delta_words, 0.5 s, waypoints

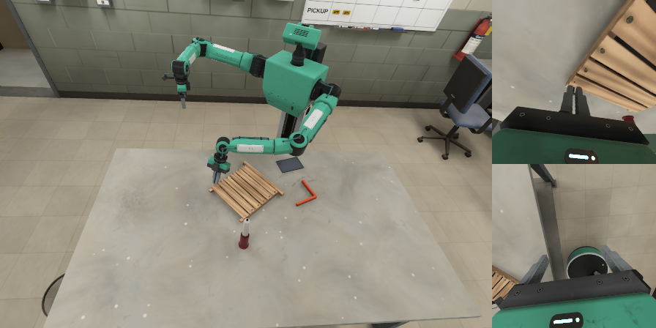R -303 875 1311, 0 100 1, -17 0 99, 106. L -82 1063 865, -17 92 -36, 89 -1 -45, 6. Base. Camera 1127, 6 73 68, 100 -8 0

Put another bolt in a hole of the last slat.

R right 0 L right 1 down 5 away 2 tipaway 0 close 6 B500500500
